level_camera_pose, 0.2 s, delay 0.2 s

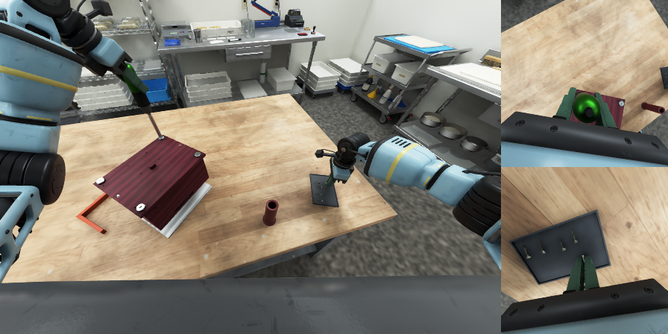R 331 575 400, 0 100 -1, 23 1 97, 4. L -312 209 469, 20 90 38, 87 1 -49, 32. Base. Camera 1350, 0 76 64, 100 0 0
R583644350500600499523501597004 L422552367520590538587501451032 B500500500

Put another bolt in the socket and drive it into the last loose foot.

R582643350500600499523501597007 L422554368520591537587501451000
